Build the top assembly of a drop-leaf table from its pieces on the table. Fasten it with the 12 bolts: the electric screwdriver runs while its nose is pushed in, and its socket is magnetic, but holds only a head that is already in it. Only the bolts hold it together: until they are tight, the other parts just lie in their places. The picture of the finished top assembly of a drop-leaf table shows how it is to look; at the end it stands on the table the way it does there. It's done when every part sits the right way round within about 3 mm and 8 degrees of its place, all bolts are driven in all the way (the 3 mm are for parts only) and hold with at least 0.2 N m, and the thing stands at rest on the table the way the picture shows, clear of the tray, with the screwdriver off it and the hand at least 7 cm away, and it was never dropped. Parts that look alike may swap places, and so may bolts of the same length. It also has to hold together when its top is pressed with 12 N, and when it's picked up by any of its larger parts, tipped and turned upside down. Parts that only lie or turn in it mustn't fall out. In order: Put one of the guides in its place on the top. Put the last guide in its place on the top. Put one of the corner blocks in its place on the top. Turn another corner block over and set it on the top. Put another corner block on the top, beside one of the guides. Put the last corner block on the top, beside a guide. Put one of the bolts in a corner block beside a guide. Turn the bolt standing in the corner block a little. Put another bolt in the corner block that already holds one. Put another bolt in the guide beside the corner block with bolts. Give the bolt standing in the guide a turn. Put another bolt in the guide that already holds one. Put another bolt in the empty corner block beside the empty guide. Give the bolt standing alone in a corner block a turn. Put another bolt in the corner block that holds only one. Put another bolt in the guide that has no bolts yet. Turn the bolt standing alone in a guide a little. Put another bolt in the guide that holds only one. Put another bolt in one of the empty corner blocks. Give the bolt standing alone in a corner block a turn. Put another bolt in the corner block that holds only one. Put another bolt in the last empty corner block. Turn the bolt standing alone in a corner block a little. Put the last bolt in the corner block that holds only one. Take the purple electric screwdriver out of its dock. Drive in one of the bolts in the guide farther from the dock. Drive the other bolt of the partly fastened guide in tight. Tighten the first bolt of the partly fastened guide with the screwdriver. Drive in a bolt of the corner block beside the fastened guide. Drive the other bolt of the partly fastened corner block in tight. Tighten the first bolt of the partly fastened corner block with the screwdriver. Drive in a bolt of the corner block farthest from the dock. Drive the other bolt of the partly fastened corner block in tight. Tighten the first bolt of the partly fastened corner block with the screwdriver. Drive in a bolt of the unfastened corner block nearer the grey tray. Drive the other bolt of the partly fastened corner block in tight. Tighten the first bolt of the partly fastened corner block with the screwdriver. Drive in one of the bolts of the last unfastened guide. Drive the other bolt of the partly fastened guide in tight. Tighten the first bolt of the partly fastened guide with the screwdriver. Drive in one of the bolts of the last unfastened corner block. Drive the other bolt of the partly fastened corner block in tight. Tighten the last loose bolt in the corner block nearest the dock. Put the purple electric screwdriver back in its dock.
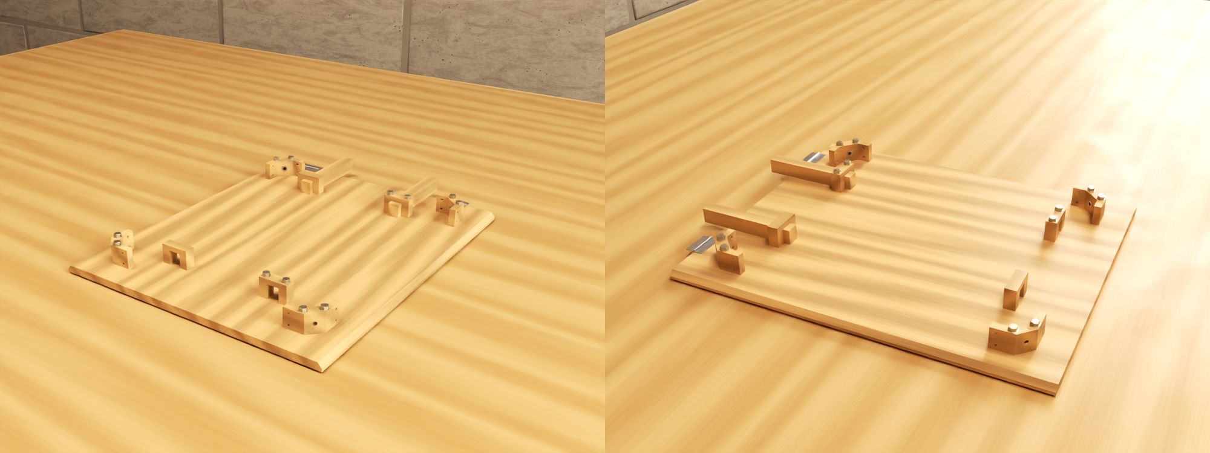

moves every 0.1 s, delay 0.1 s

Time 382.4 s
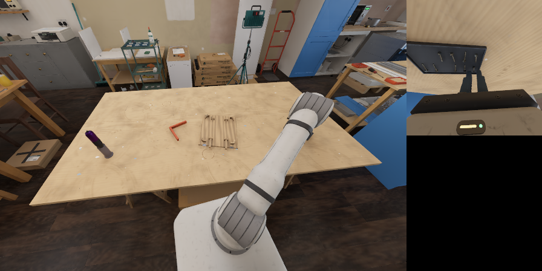C547 R660662429533583544420499561011e587566343 E486548

R502504499
R502501499
R501500499
hold
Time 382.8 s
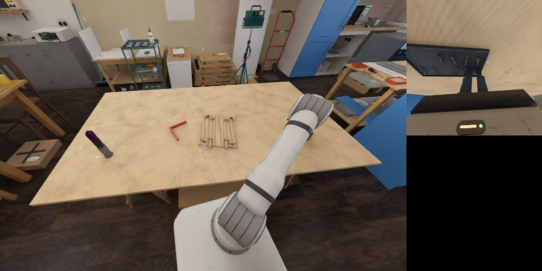C547 R661664429533583545420499560011e588568343 E486548

R500501500
R500502500
R500504500
R500504500
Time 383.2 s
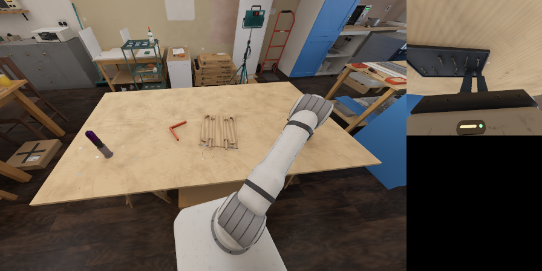C547 R661664429533583545420499560011e588568343 E486548

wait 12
R500501500500500500489
hold
hold
hold
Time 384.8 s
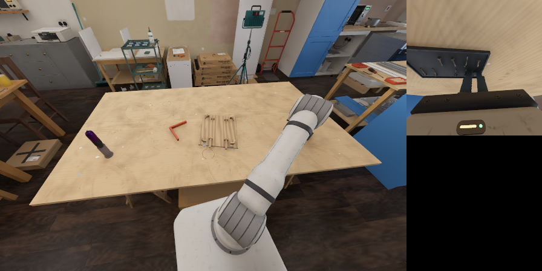C547 R661665429533583545420499560009e588568344 E486548

hold
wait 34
R499498500
R497489500500500501500
R490482501500501503500
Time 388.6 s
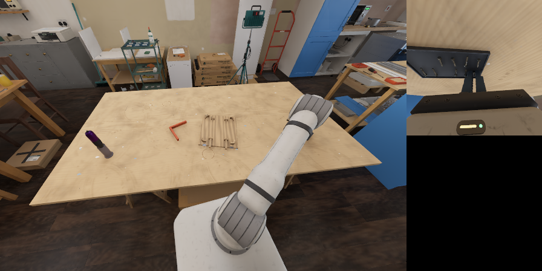C547 R660664429533583545420499560006e588568343 E486548

R473482503499504509500
R457490505498506515500
R448494506497507518500
R445496506496507519500
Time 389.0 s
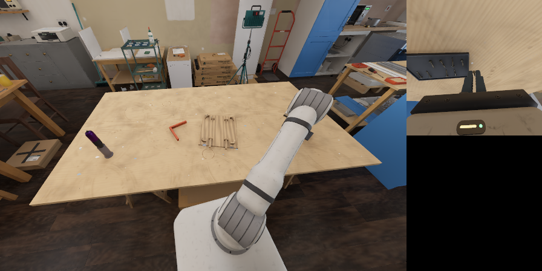C547 R648659430523588542425489565006e584563343 E486548

R444497506496507519500
R444498506496507519500
R444498505496508519500
R444497505495508519500
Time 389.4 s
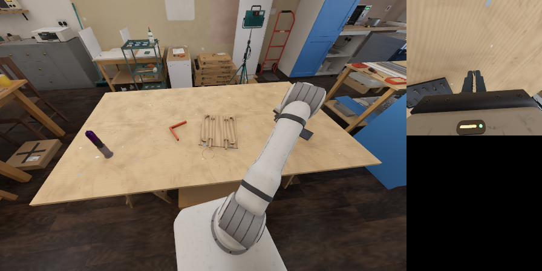C547 R625657433503593535436475573006e578559345 E486548

R444497506494508519500
R445497506494507519500
R445496506493507518500
R444496505493508518500
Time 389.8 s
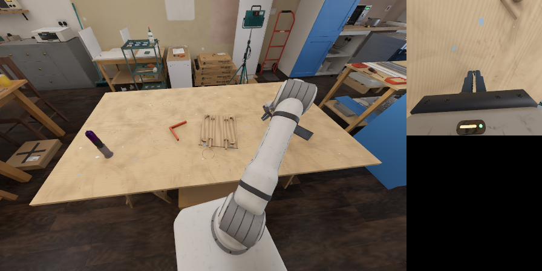C547 R603656435482594529453466581006e572558348 E486548

R444496506492508518500
R444497505492508518500
R445496506491507518500
R445496506491507517500
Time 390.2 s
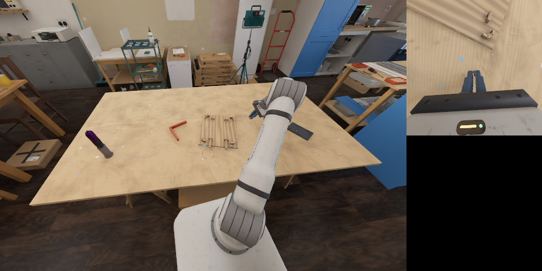C547 R580654437463590521471467590006e567558351 E486548

R446495506490507517500
R445494506490507517500
R444494506490506517500
R444494506489506517500
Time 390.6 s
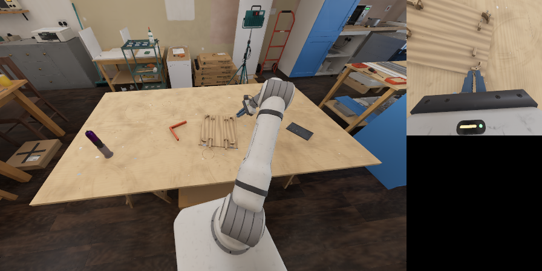C547 R558652440444582514487475596006e561561356 E486548

R445494505489506516500
R447494505489506515500
R452498505489505514500
R460502504491503512500
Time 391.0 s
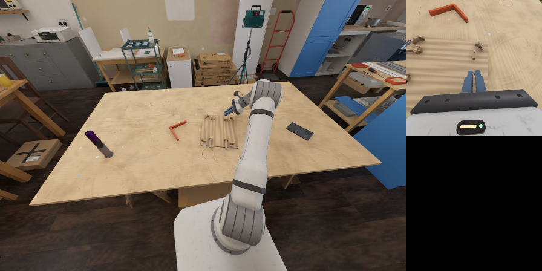C547 R538650442430571508498487599006e555564360 E486548

R474509503494502508500
R487511501497501505500
R496508500499501502500
R499503500
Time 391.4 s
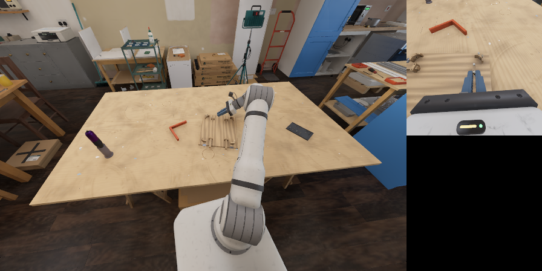C547 R526653443421562504502497600006e552570364 E486548

hold
hold
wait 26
R497500500499499500500
R493500500498497499500
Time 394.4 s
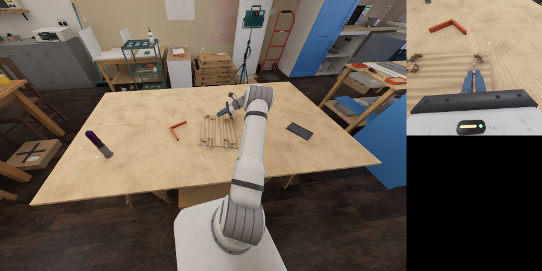C547 R526654443422562504503496600006e552570364 E486548

R490500499497496499500
R490500499497496499500
R492500499497497500500
R494500500498497500500
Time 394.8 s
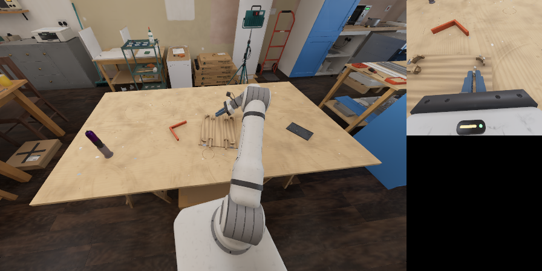C547 R523654443422563499499499600006e550572365 E486548

R496500500
R498501500
R500502500
R500503500
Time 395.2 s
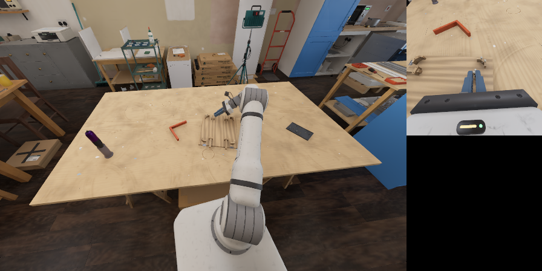C547 R521654443422563495495502600006e549574366 E486548

hold
R500502500
R500502500
R500503500
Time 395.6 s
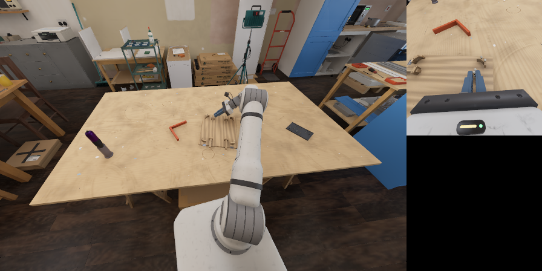C547 R521655443422563495495502600006e549574367 E486548

R500502499
R500502499
hold
hold
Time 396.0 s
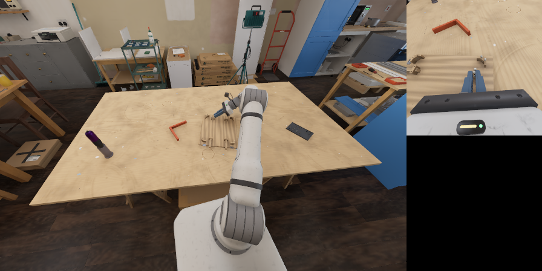C547 R521655443422563496496501600006e549574367 E486548

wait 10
R501500500
R501499500
hold
hold
